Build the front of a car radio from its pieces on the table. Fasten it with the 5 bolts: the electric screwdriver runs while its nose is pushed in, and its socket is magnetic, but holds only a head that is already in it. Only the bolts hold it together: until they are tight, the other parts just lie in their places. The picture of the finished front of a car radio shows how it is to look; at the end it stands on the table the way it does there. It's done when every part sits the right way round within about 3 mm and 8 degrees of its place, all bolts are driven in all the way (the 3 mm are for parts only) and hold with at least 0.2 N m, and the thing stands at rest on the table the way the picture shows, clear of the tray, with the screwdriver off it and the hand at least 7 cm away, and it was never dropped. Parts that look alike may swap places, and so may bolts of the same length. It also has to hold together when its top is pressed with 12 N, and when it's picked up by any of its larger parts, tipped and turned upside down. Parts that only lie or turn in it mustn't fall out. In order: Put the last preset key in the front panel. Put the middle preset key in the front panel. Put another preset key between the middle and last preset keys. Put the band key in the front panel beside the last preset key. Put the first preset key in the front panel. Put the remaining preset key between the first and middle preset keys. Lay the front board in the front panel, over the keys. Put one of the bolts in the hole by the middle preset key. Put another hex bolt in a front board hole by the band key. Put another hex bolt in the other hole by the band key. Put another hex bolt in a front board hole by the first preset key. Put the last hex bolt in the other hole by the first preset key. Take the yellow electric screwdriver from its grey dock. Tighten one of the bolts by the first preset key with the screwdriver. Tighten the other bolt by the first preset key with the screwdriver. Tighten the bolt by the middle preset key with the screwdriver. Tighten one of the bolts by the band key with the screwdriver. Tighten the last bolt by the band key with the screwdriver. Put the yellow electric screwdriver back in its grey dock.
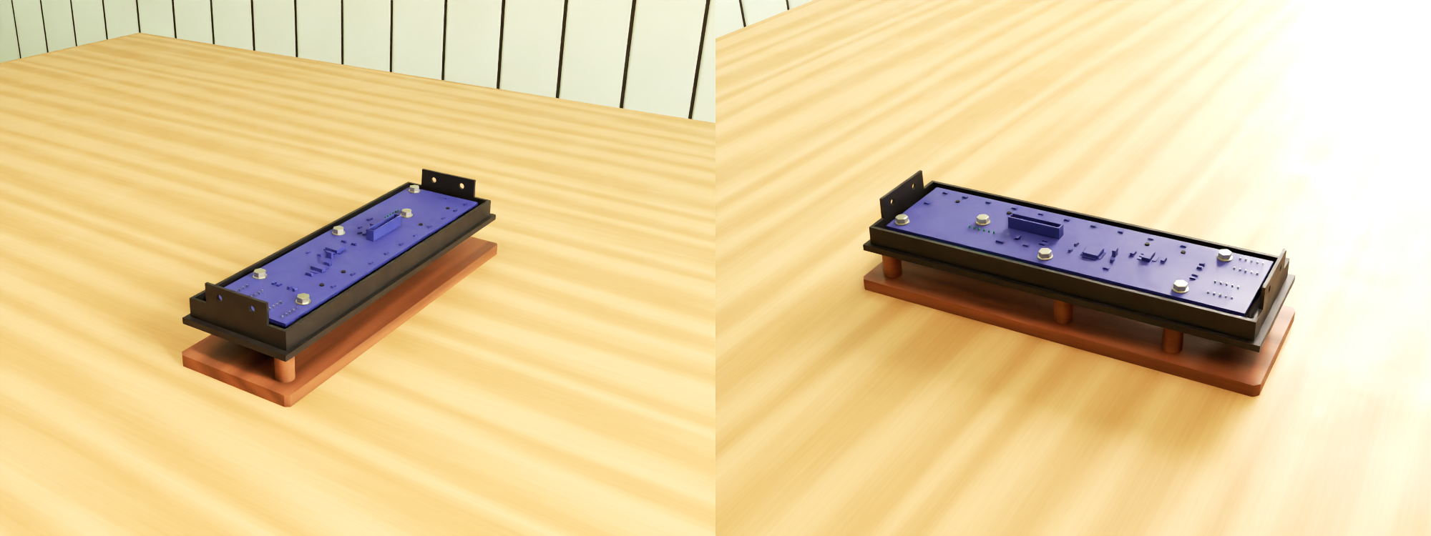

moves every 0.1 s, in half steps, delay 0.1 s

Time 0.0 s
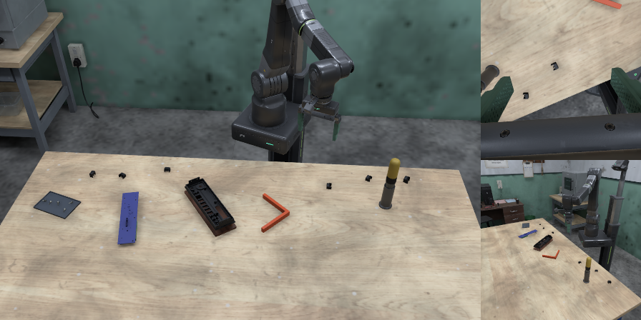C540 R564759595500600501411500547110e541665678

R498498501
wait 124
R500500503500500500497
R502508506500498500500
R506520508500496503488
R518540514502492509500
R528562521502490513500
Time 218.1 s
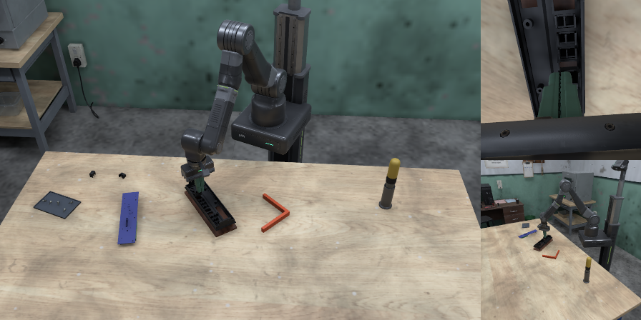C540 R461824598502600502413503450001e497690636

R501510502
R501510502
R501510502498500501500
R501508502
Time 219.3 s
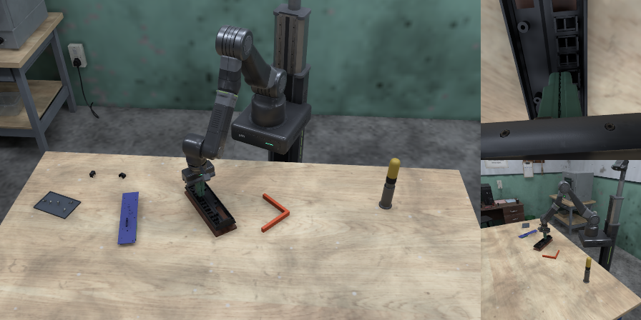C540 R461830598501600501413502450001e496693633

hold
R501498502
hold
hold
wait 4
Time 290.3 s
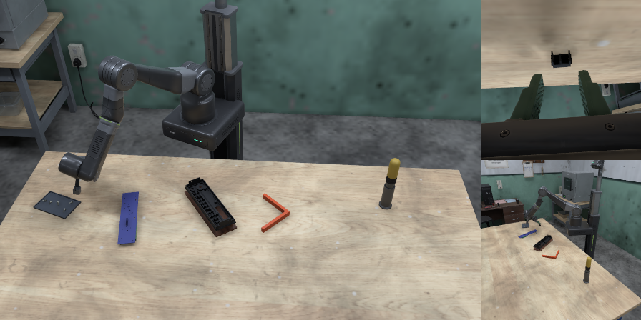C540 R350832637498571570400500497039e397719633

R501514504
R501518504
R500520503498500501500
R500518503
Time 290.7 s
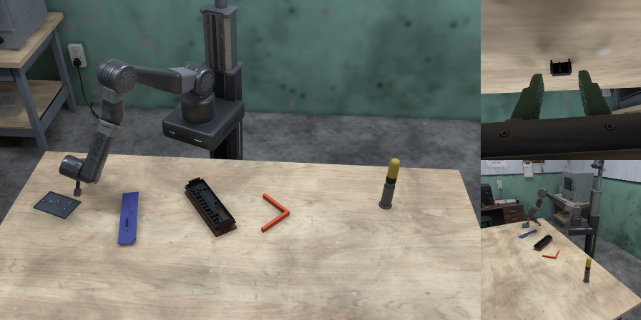C540 R349835637498571570400500497039e396721632

R501512504
hold
R501500502
R501500502500500500461
hold
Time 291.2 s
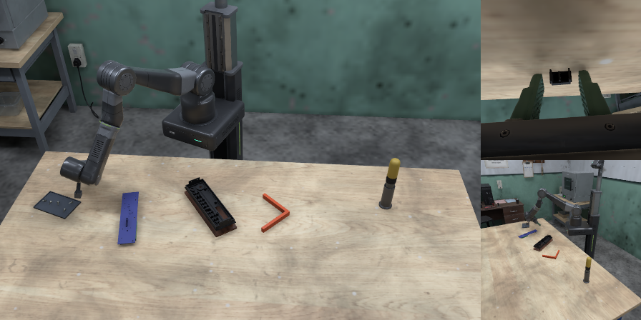C540 R349837638498571570400500497039e395723632

hold
hold
R502498499
hold
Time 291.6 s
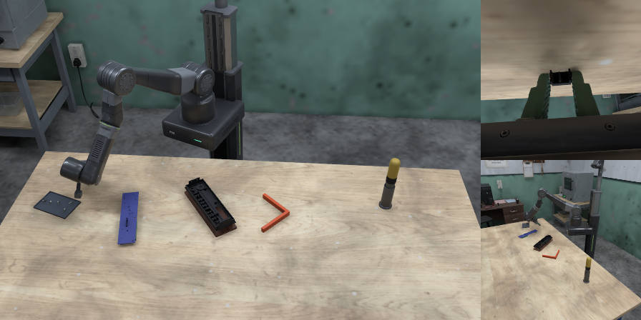C540 R349838638498571570400500497024e395723631

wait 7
R501498502
hold
hold
hold
R501494502
R501488502
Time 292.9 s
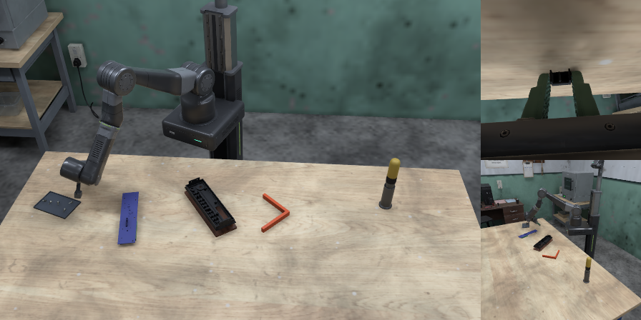C540 R349837638498571570400500497024e395723631

R501482502495500496500
R502480503490498487500
R502484503484498479500
R501488502478498474500
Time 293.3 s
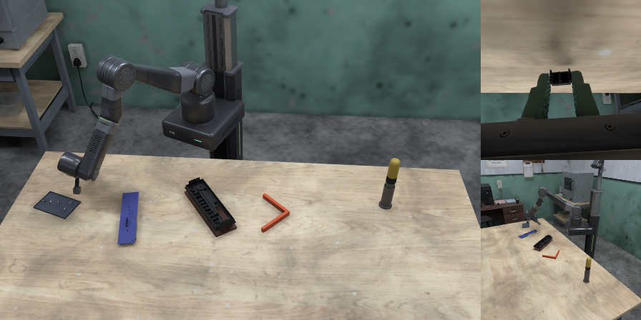C540 R349834638502575566400506495024e395720634

R500490500474498472500
R501490502474496472500
R501490502472496473500
R500492503471494474500
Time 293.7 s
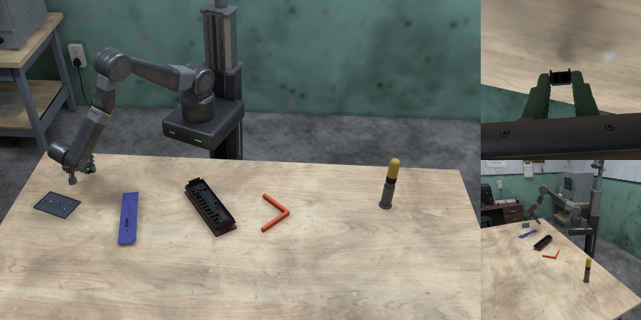C540 R349832638517584551404526490024e392715640

R501492502469494476500
R503492500469494478500
R501494502469494478500
R501496502468492481500
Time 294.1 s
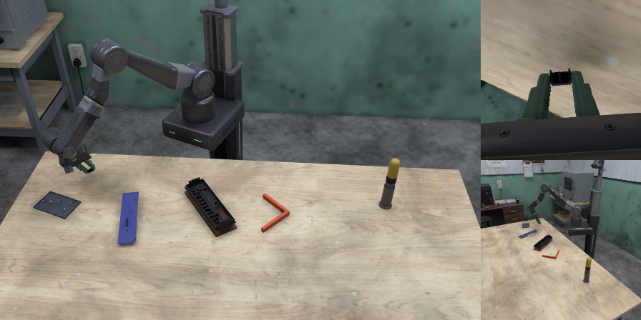C540 R349831638531590532410539478024e388711647

R501496502467492482500
R503494500465492483500
R501496502465494486500
R502498503464494489500
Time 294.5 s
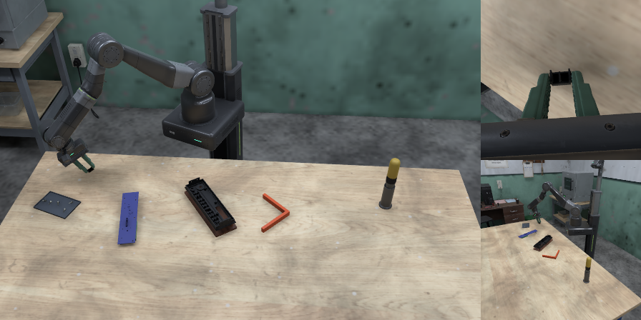C540 R349830638541590511418542462024e384709655

R504500502463492490500
R503498500463492490500
R501500502462494493500
R502502503462496496500
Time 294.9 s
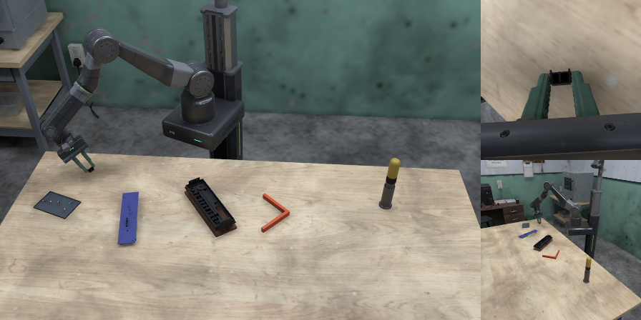C540 R349830638548587489423535447024e379708662

R502502503462496499500
R501504502462496499500
R501506502463496500500
R501508502462498503500
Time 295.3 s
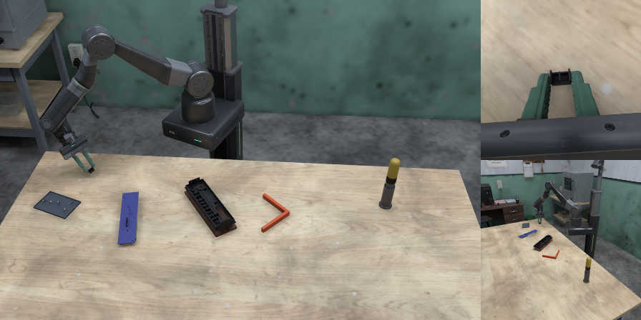C540 R349832638550580466425519436024e375709669

R501510502465500506500
R501510502469500506500
R502512503482500503500
R504512502
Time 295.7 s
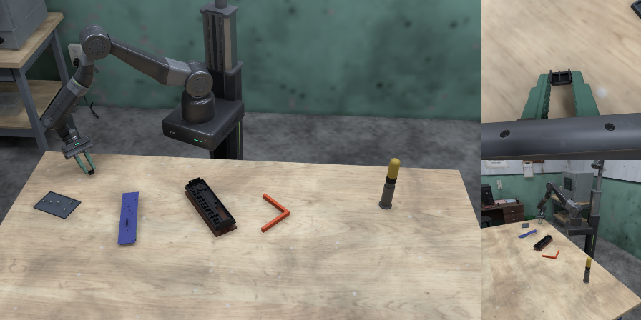C540 R349834638547571448426500433024e370711675

R503508500498500501500
hold
hold
hold
hold
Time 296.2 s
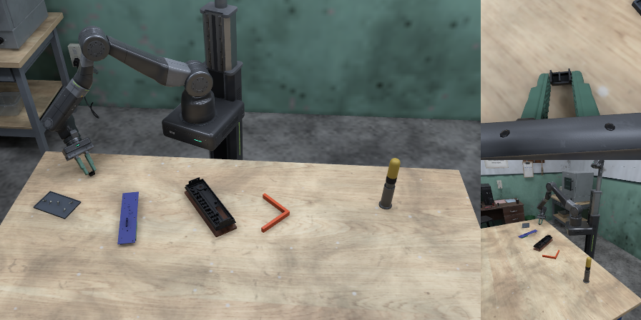C540 R349836639547570447425499433024e368713676

R503498500
R503500500
R503504500
R502506499
R502504499
R503504500
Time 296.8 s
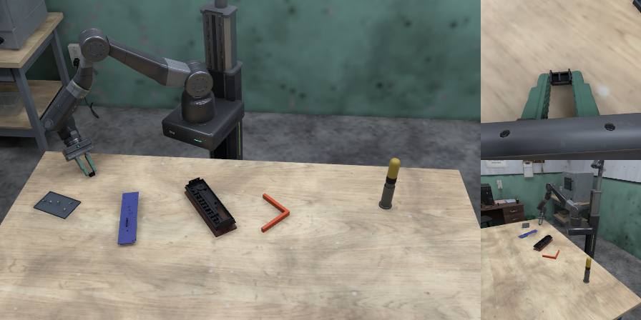C540 R349837638547570447426499433024e368714676

R501504502
hold
R503498500500500500515
hold
hold
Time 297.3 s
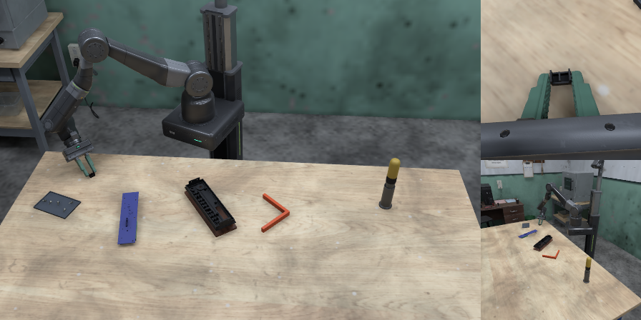C540 R349838638547570447426499433024e368714675

hold
hold
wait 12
R501496502
R501484504
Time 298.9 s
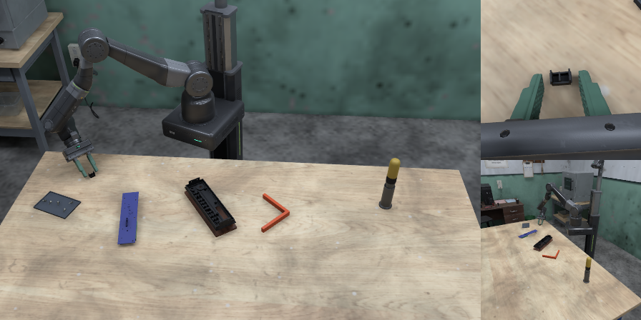C540 R349838638547570447426499433039e368714675

R498472507503500500497
R499466506509500506507
R502466503517500510490
R507470500526498515500
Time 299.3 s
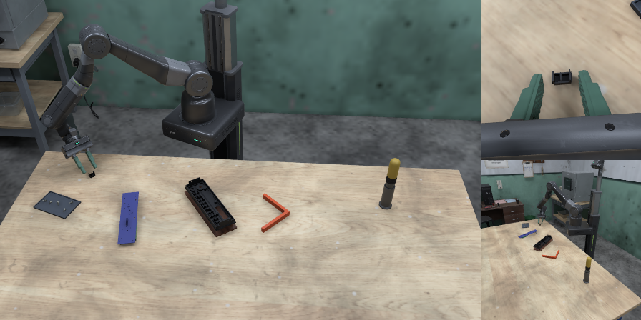C540 R348833639546573449425500433039e371710676

R509478496532498519500
R511482494531498522491
R509486496530498523492
R509490496530500523500
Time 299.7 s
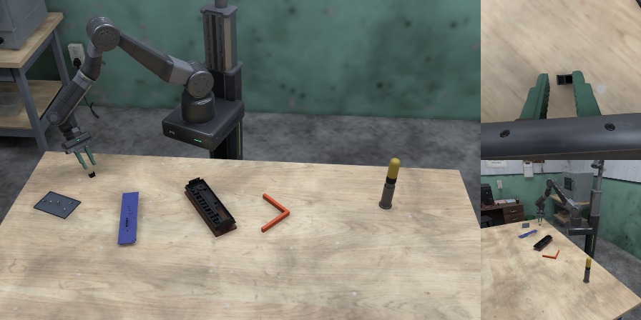C540 R350828639536587466426505433026e381700671

R512494493529500526495
R515498494526498528500
R514506495524498529495
R512514496522498529500
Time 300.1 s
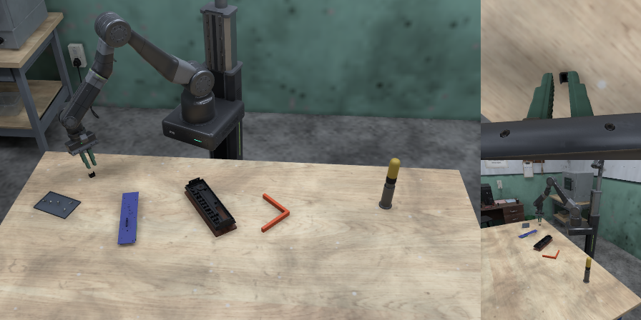C540 R352827638519597486425505434016e392694664

R512520496518498527500
R506520501510498517500
R499518506
R498510507
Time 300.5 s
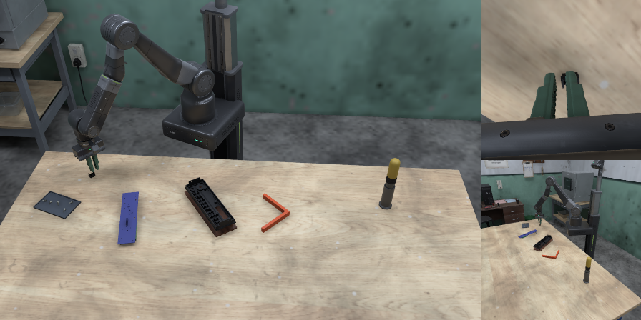C540 R354831637501600499426500433011e398694657

R500502503498500501500
hold
hold
hold
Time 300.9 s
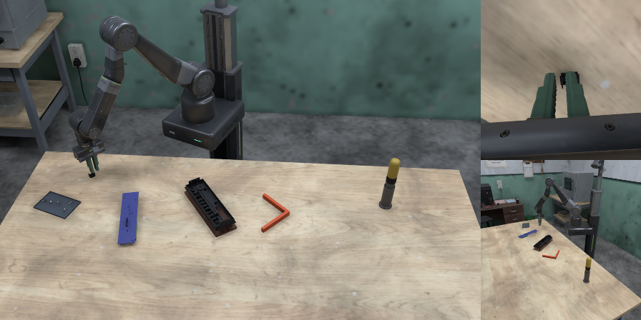C540 R353832637500600499426500433011e397694657

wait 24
R500500503
R498504504
R496506505501500502500
R495504506
R495504506
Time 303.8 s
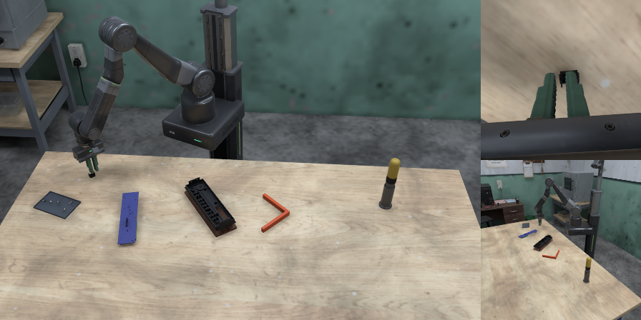C540 R352834638500600500426500433011e397695657

R496506508
R498506507
R501506504
R501504502
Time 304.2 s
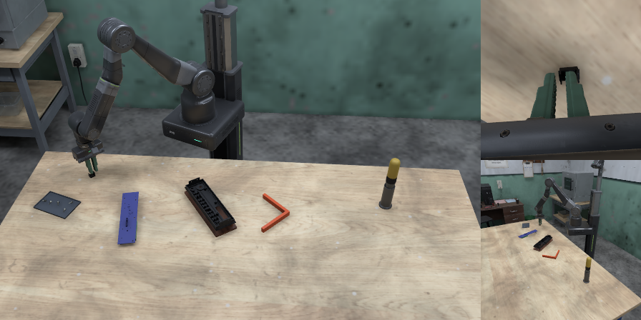C540 R351835639500600499426500433011e395696657

R501504502
R501504502
R503504500
R502506499
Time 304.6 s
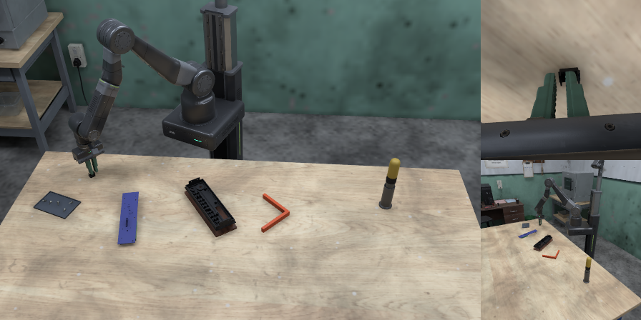C540 R351836640500600499426499433011e394697656

R502508499
R503498500
hold
hold
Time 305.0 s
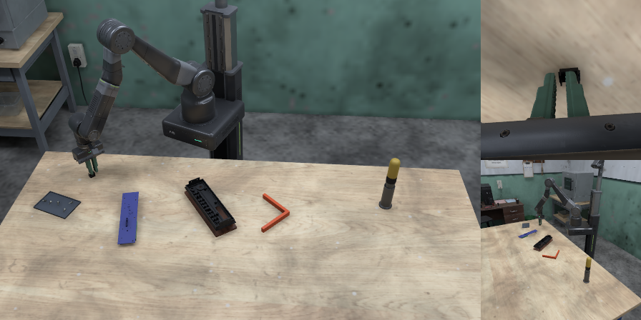C540 R351836639500600499426499433011e395697656

hold
hold
hold
R503500500500500500489
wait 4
R503500500
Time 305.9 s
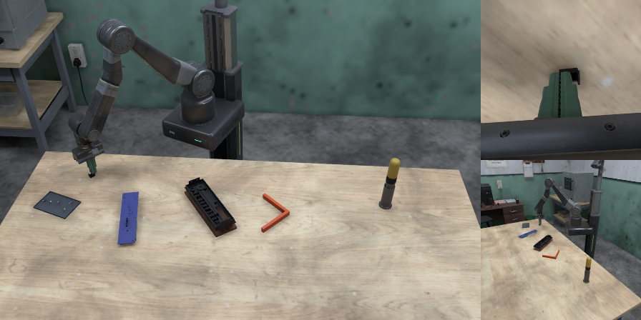C540 R351836639500600500426499433001e395697656

hold
R503494500
R501486502
R501480502
R501480502
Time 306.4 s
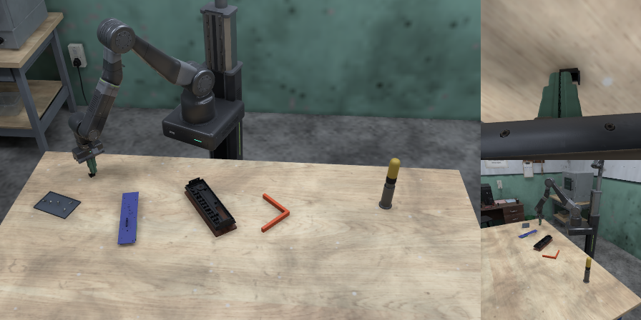C540 R351835639500600500426500433001e395696657

hold
hold
hold
hold
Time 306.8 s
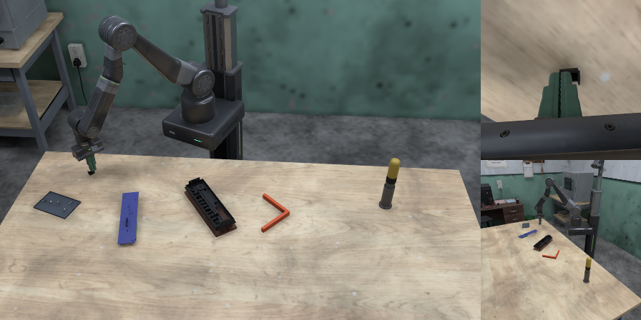C540 R351833639500600500426500433001e396695658

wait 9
R503492500
R503482500
R508468497
R517458492
R537454483502502499500
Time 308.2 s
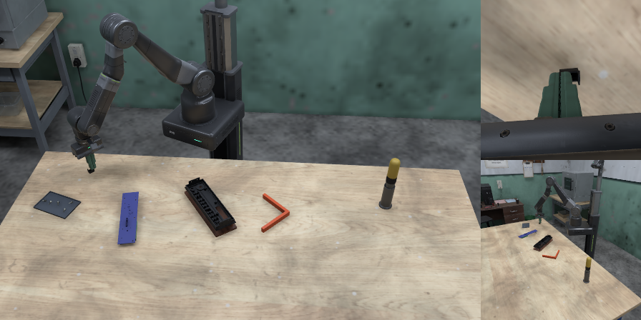C540 R351829639500600500426500433001e398692659

R564456472502504499500
R581462465502504499500
R590470460502504499500
R592474456502504499500
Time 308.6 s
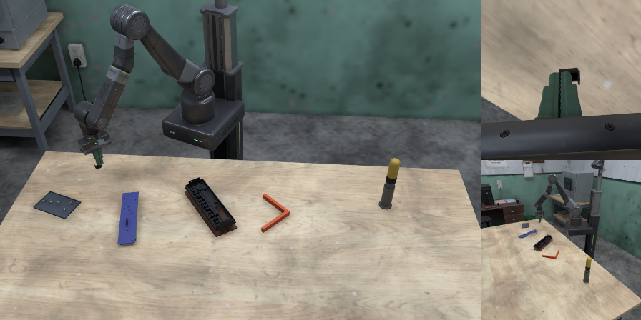C540 R364820634500600501424501435001e409685660

R595476457502504499500
R595478457
R592480456500502500500
R588484454501502502500
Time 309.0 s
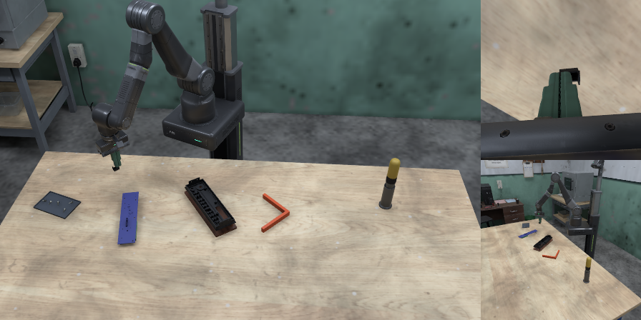C540 R384815624501600502422502437001e424680658

R589484456
R592484456
R593486458499502498500
R595490457
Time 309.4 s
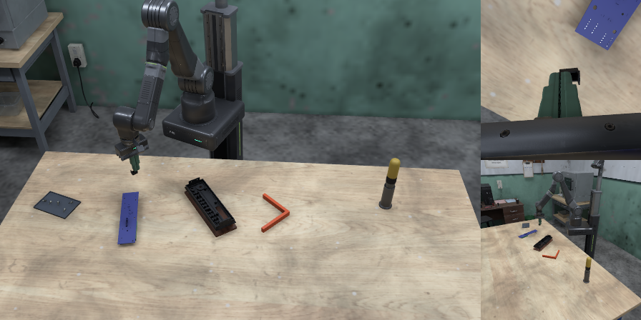C540 R404811614499600503422501438001e436678656

R595494457500502500500
R592500456498504501500
R589502456
R591504455497504500500
